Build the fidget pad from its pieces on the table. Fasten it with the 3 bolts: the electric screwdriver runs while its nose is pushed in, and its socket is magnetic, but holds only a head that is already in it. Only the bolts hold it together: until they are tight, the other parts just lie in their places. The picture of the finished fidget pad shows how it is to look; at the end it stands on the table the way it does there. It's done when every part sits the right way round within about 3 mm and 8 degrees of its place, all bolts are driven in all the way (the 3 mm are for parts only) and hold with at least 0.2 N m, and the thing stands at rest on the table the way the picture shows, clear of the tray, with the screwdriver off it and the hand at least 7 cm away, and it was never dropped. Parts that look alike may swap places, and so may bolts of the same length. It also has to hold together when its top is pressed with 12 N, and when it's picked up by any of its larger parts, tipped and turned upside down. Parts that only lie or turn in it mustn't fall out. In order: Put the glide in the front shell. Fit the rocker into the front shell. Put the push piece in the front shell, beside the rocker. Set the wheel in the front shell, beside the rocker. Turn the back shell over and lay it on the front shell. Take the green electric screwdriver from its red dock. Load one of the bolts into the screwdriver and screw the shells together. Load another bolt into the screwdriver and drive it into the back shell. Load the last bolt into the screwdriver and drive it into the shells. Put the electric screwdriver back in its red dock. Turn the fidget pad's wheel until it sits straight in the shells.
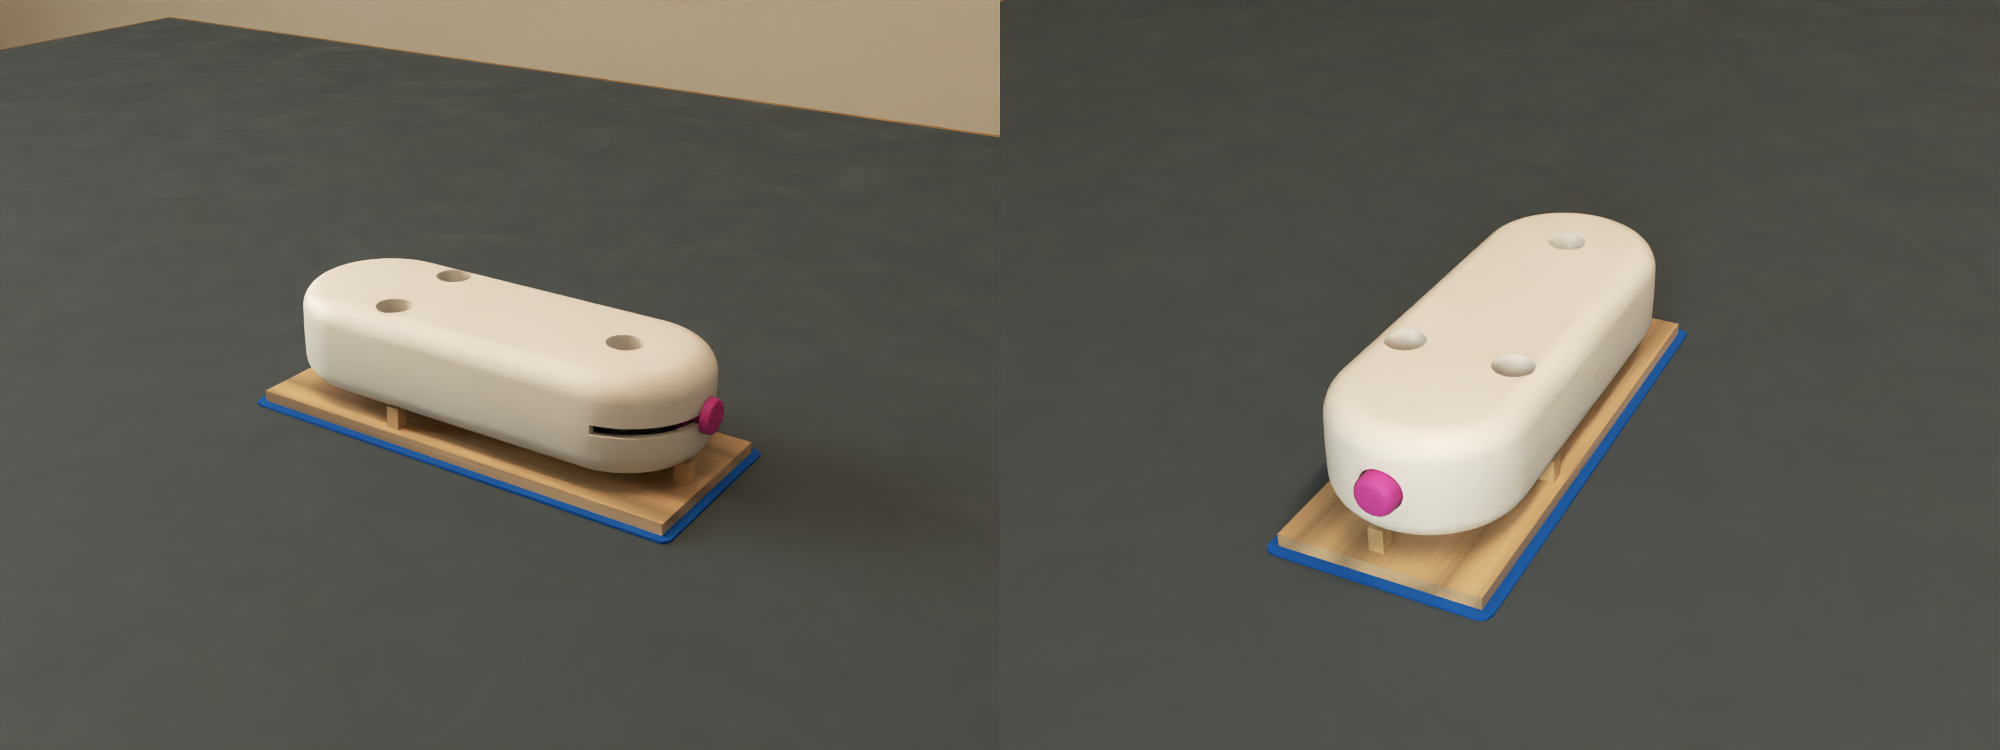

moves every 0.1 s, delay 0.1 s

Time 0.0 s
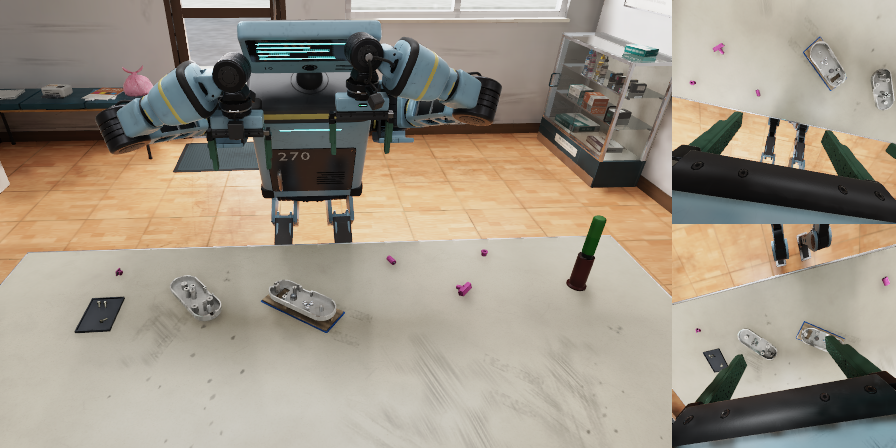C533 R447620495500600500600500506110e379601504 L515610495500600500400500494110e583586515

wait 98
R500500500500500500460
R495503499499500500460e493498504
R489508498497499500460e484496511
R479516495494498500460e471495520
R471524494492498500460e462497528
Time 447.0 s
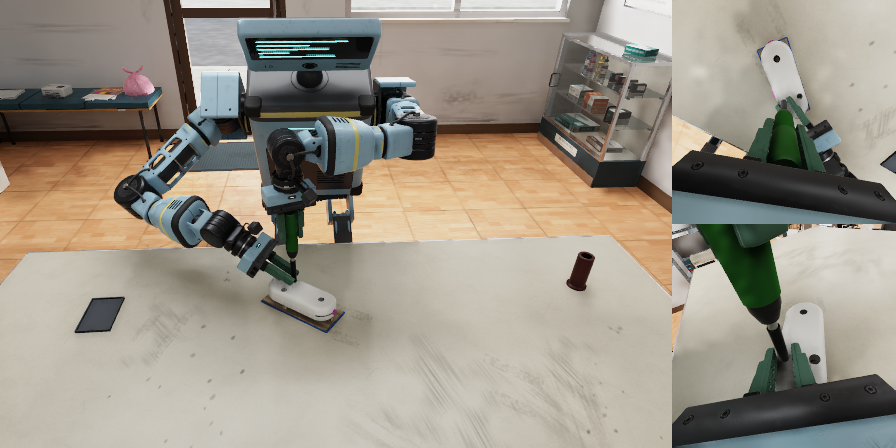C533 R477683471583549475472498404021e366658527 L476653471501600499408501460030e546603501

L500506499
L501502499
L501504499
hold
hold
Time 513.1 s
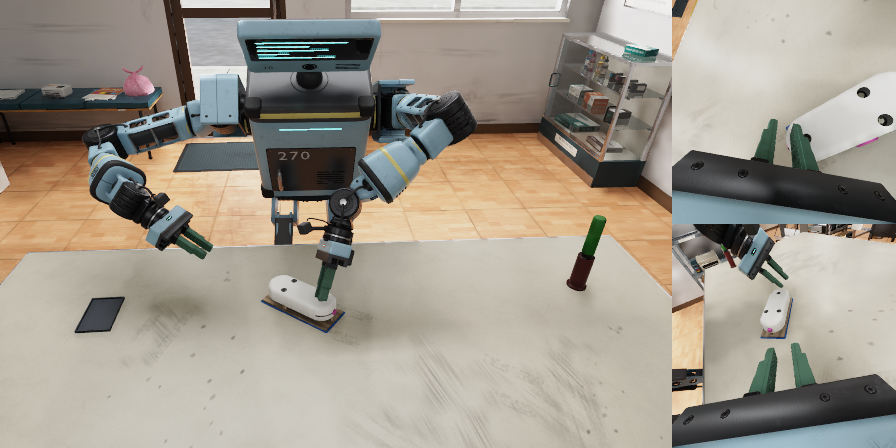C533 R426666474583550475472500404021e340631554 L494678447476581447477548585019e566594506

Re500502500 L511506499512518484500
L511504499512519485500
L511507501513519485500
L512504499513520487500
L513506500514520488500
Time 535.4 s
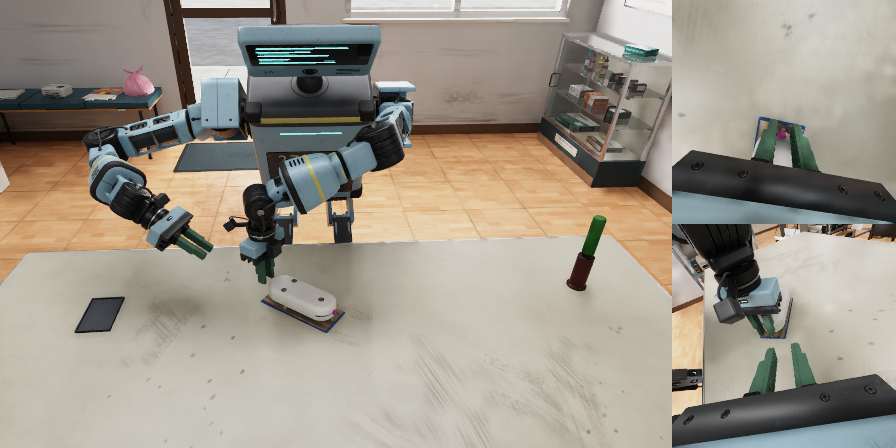C533 R426666474583550475472500404021e340633554 L458689477501600499553500585019e527609502

L501504497
L501502498
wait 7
L500501500
L501500500
hold
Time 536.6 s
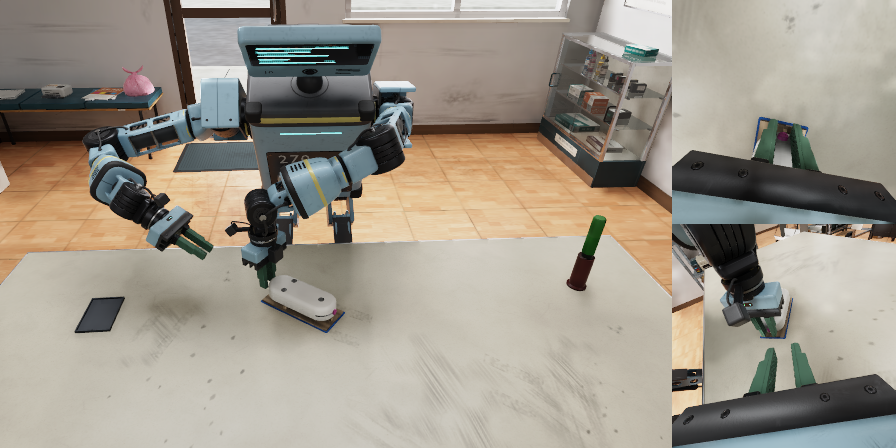C533 R426666474583550475472500404021e340633554 L459691476500600499553500585019e527611502

L502499500
L502500500
hold
L501501499
hold
L502500499
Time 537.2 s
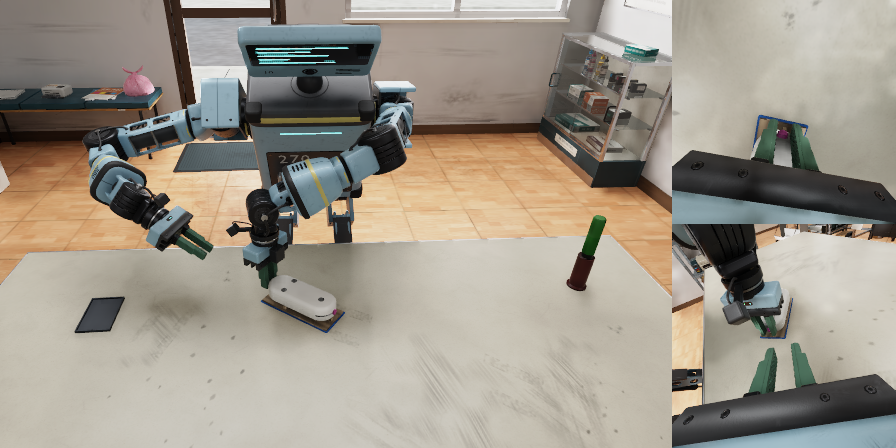C533 R426666474583550475472500404021e340633554 L460691476500600499553500585019e528611501

L500500500
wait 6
L500500500500500500492
hold
hold
L500500500
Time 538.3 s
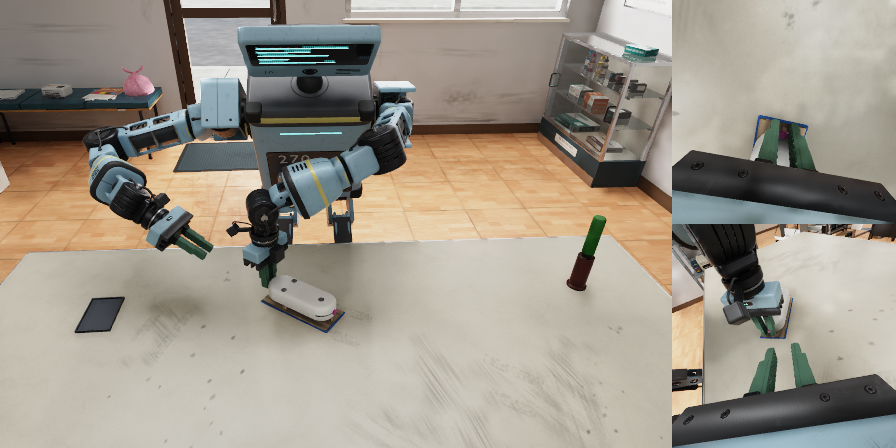C533 R426666474583550475472500404021e340633554 L460691476500600499553500585014e528611501

hold
hold
hold
hold
hold
hold
hold
hold
L499500500
hold
L499500501
L498500501
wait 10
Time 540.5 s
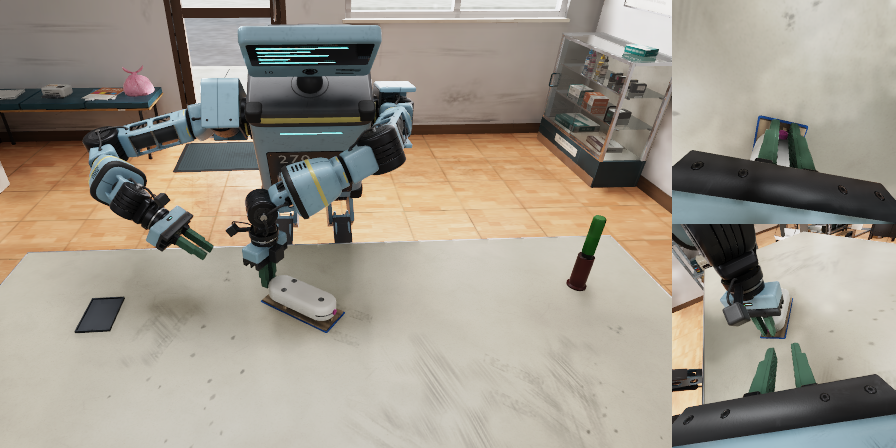C533 R426666474583550475472500404021e340633554 L460691476501600499553500585014e528611502

L498499501500501501505
hold
L499500501500500500500
hold
hold
hold
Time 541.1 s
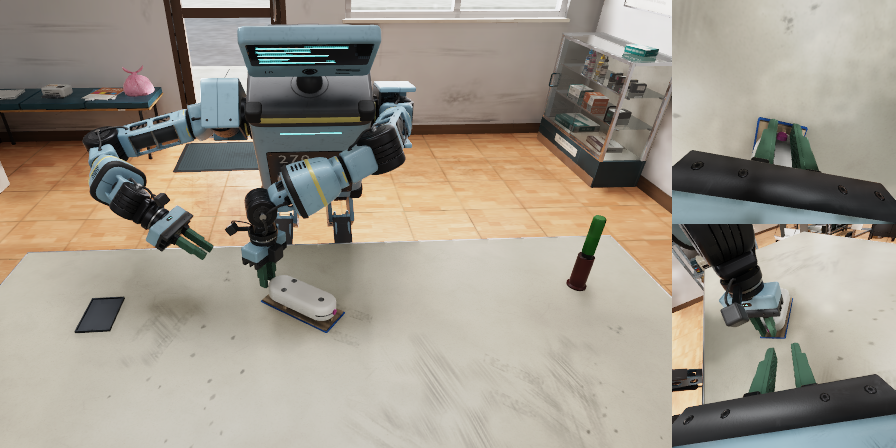C533 R426666474583550475472500404021e340633554 L459691476500600499554500584019e527611502

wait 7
L500498500
L498496501
L497493501
L496490502
L495488503
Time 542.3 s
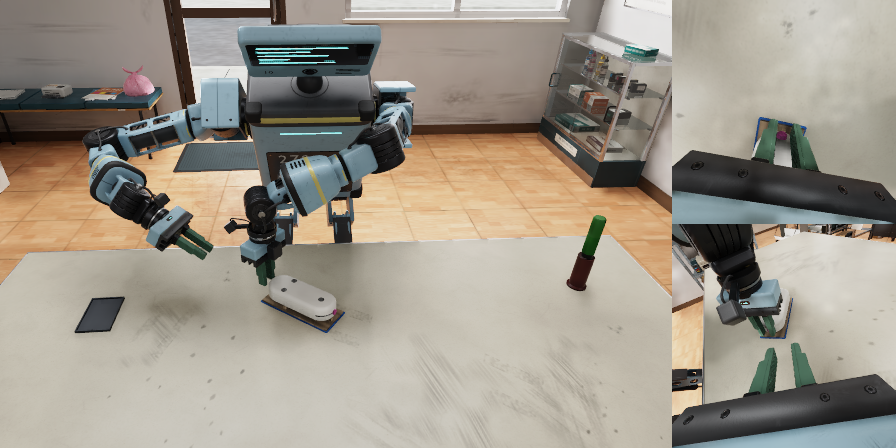C533 R426666474583550475472500404021e340633554 L458689477500600499554500584019e527610502

L494488504
L496490503
L497493501
L499496500
hold
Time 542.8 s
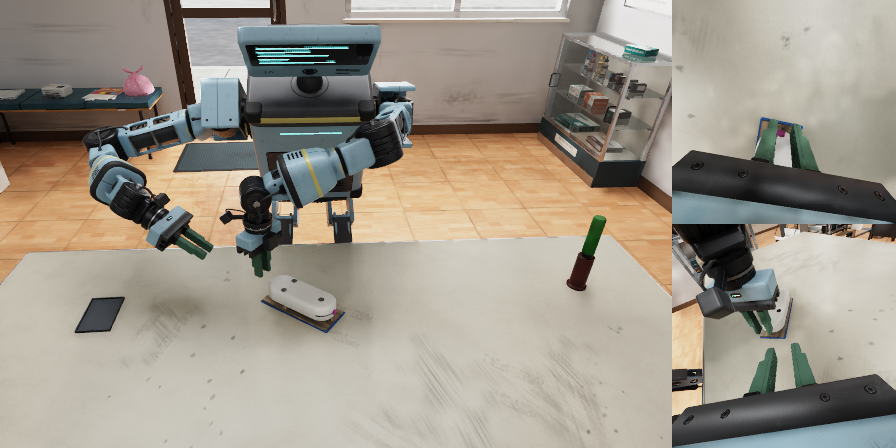C533 R426666474583550475472500404021e340633554 L456683478500600499554501584019e526608502

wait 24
L501500500
L507499500
L515498500
L526496501e525489497
L536494502
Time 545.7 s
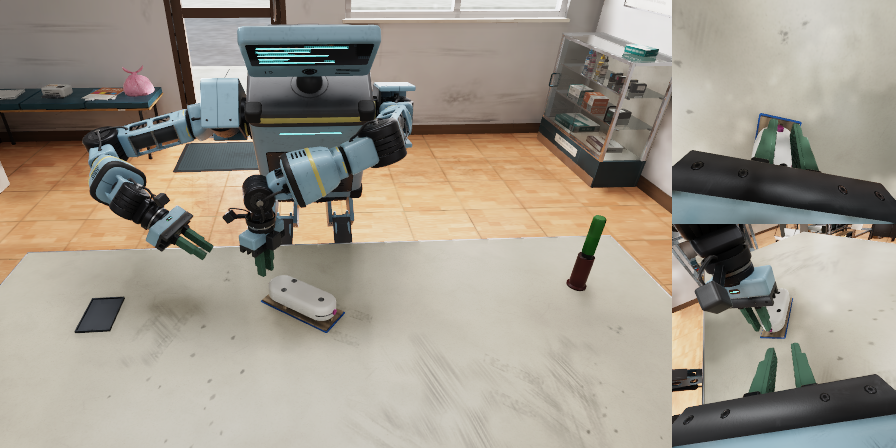C533 R426666474583550475472500404021e340633554 L459683478500600499554501584019e529607502

L542492502
L545492503e543488501
L546491503
L546492505e543488507
L545491504
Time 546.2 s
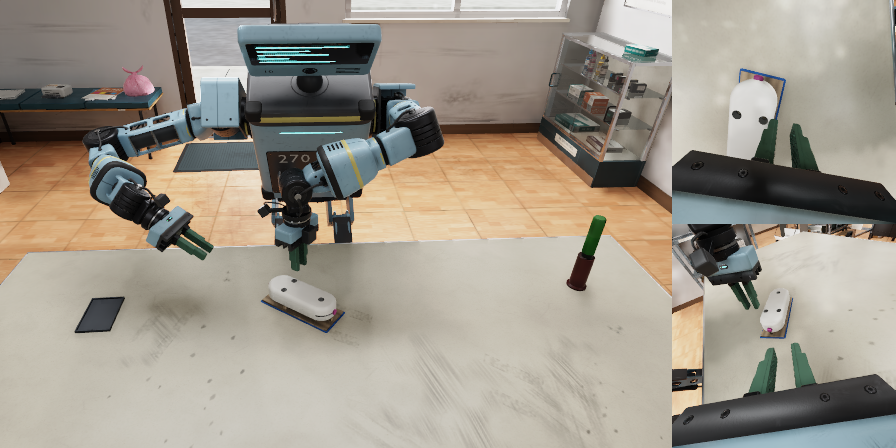C533 R426666474583550475472500404021e340633554 L484678479500600499554501584019e556598502

L546491504
L544491504e540491513
L545494504
L546493503
L548494504e540496520
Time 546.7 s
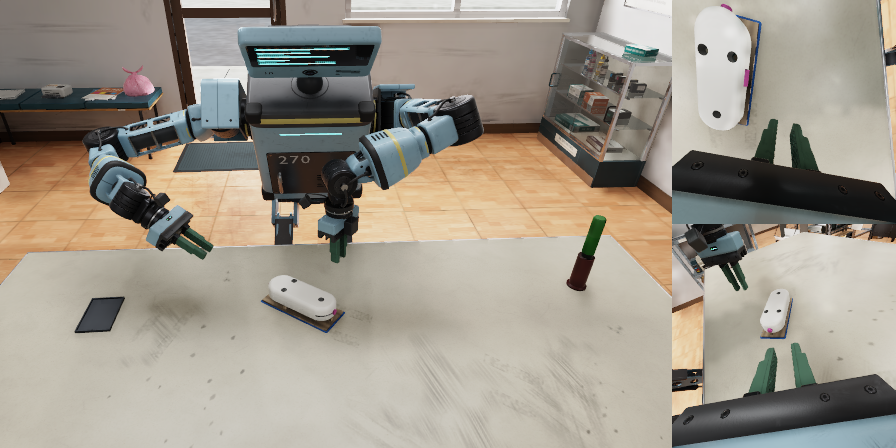C533 R426666474583550475472500404021e340633554 L506674481500600499554501584019e574595508

L549492504
L548492504
L545494504e534500525
L539494503
L530495502
